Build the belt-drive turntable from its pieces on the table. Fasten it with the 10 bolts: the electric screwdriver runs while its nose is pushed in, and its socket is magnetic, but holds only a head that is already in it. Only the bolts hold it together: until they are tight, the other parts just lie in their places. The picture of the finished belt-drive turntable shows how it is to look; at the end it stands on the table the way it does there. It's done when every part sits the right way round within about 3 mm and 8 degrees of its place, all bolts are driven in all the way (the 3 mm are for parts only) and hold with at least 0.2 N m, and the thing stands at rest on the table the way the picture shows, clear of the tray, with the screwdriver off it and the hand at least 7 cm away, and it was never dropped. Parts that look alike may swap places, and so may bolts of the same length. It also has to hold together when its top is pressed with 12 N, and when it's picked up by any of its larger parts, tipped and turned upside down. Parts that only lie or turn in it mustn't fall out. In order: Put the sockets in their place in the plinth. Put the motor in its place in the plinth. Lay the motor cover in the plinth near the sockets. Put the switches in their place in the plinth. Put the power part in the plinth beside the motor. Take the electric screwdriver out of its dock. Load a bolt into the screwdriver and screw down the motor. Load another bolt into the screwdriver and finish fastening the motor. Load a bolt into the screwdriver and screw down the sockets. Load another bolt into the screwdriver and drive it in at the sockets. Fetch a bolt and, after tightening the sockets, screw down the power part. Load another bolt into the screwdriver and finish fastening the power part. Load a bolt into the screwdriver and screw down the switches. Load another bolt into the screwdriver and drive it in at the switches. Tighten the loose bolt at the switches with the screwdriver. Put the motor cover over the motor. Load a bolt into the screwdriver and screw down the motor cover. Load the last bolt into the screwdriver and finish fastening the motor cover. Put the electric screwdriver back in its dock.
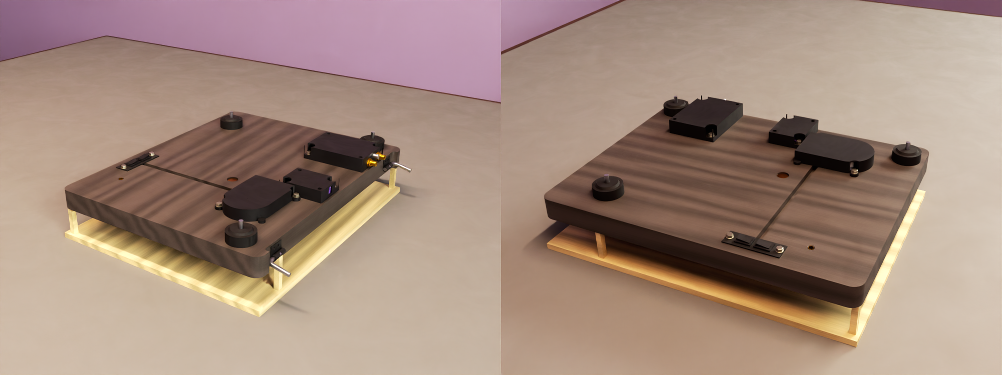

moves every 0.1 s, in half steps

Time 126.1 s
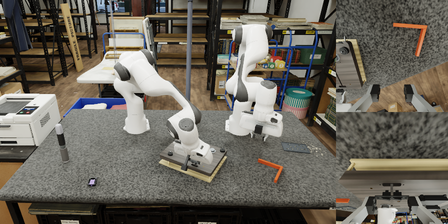C526 R536698514520593532415500552052e456586571 L615667520500600500585500448039e621554621

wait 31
R500502500
R500510502
R502516502
R502518502e510506498
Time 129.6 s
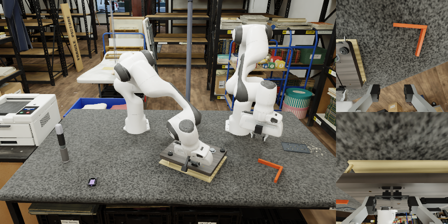C526 R536700514520593532415500552052e457587570 L615667520500600500585500448039e621554621

R502514500
R500510500
R498508502
R500506502
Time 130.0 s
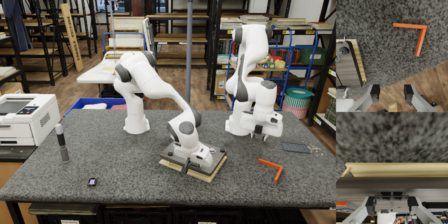C526 R536702515520593532415500552052e458588570 L615667520500600500585500448039e621554621

R500506500
R500506500
hold
R500502500
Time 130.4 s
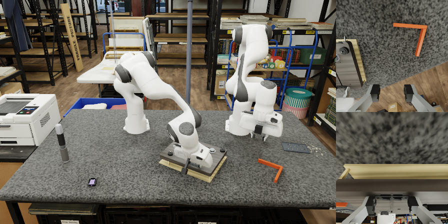C526 R536703515520593532415500552052e458588569 L615667520500600500585500448039e621554621

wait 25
R500500500500500500514
R500500500500500500510
hold
hold
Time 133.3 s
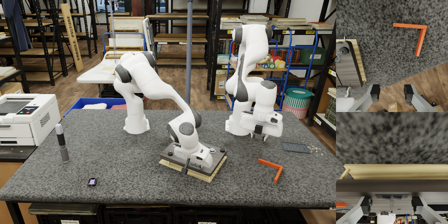C526 R536703515520593532415500552065e458588569 L615667520500600500585500448039e621554621

hold
hold
R500498500 L498500500
R498482500 L482498499498500504500
R496460498 L462496496497502512500
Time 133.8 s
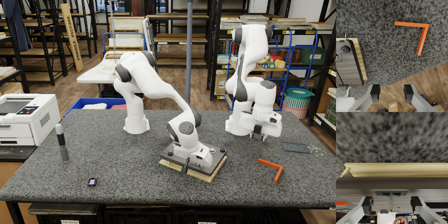C526 R536702515520593532415500552062e458588570 L614667520499600499585501448039e621554621

R476442493500504500500 L452496494495504522500
R451438490498506502500 L454498492494506532500
R421452488496512502500 L451498490494506536500
R407470490496518504500 L449498490494506538517
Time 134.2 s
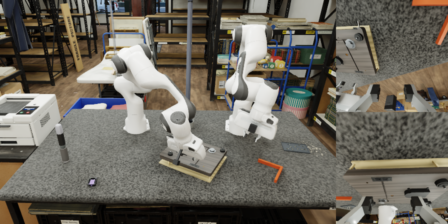C526 R524690513520594529418500557062e453579577 L602667518475597495581518444039e621554620

R393488487494522506500 L447498490492506538500
R395492485492524506506 L449496490492506538500
R395496485494524506500 L449494490494506538500
R397500483494524506500 L448494492496506540500
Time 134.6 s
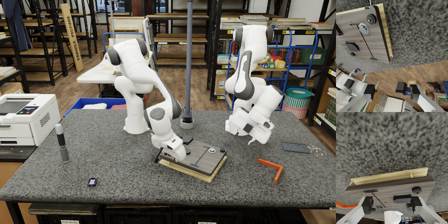C526 R502689510521596520429500571067e447571584 L592666516450586493570536439056e621555617

R395500483494522508500 L450496492496506540500
R395496487494522508500 L450496494494506538500
R393494489494522508500 L452494494496506538500
R393498487494524508500 L454492494496506540500
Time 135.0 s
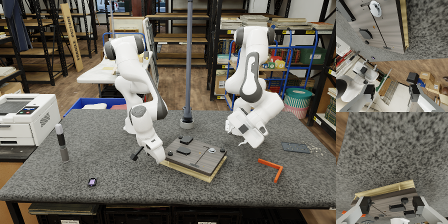C526 R480688507518597513442500581068e442567590 L581665515428569493555551434056e621556612

R393502487496524508500 L454494494498506540500
R395502487496524508500 L452494494498506540500
R397502489496522510500 L452494494498506540500
R401502487496522510500 L454494494498504540500
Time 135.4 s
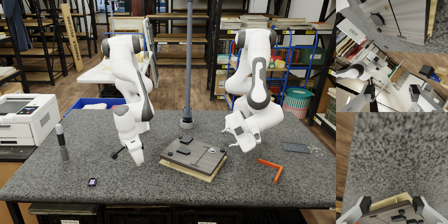C526 R458688504514599507457500590068e438566592 L571664514411546495536563431056e622558604

R399500485496522510500 L454494494500506540500
R395500485496524510500 L452494494500506540500
R391498485496524510500 L454496494500506540500
R391498487496524508500 L454496496500506540500
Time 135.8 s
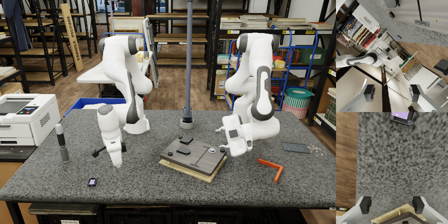C526 R436688500509600503473499596068e435566593 L561663512402519499514569429056e622562593

R391502487496522510500 L452496498502506536500
R395510489498522510500 L450492498502506532500
R401520489498522510500 L454494498501504522500
R401528487498520508500 L462500498
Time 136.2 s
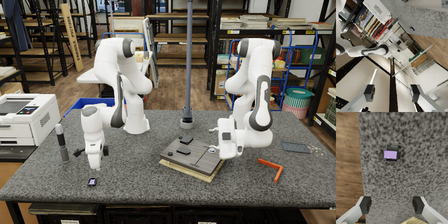C526 R414691498502600501489500599068e430568591 L551661512400501503498570429056e621568584

R421546490498514506500 L474502501500500504500
R450568496
R480568499500502502500
R494550500
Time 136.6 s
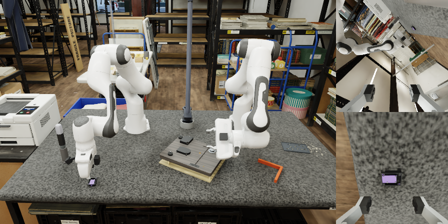C526 R404703497501600501494499600068e424575584 L548662512400499503498570429056e620569583

R502524498
hold
L500500500
hold
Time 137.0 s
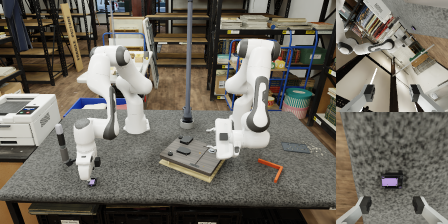C526 R405705497500600500494500600068e423577582 L548662512400499503498570429056e620569583

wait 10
R500502500
R500516500
R500538502
R502548502
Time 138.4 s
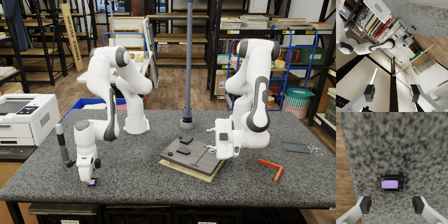C526 R405709497500600500494500600068e423579580 L548662512400500503498570429056e620569583

R502544500
R502532496
R500526500
R500520498
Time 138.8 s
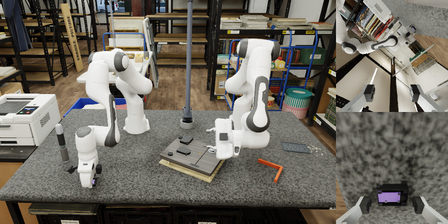C526 R405716497500600500494500600068e422583576 L548662512400500503498570429056e620569583

R500520500
R500512500
hold
R500500500
